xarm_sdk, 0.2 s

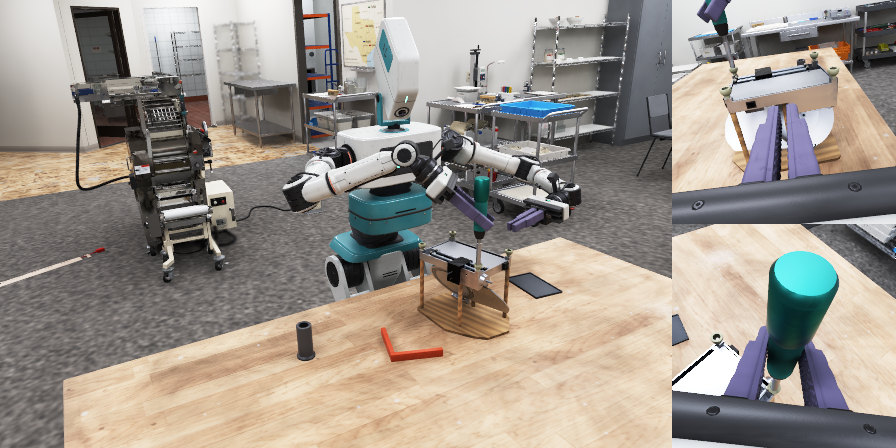R 624 -92 323, 55 54 -64, 70 -71 0, 31. L 477 148 216, 8 -98 -16, -100 -9 0, 7. Base. Camera 1533 -942 768, -85 41 -34, 45 89 -5
right.set_servo_cartesian([624.0, -91.5, 322.8, 179.6, -50.6, 45.1])
right.set_gripper_position(203)
left.set_servo_cartesian([477.3, 148.4, 216.0, -179.8, -80.6, -85.4])
left.set_gripper_position(47)
base.move(0.0, 0.0, 0.0)

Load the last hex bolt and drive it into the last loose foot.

right.set_servo_cartesian([624.9, -91.0, 317.8, 179.6, -50.5, 45.1])
right.set_gripper_position(0)
left.set_servo_cartesian([477.3, 148.3, 216.0, -179.7, -80.7, -85.4])
left.set_gripper_position(57)
base.move(-0.2, 0.0, 0.0)
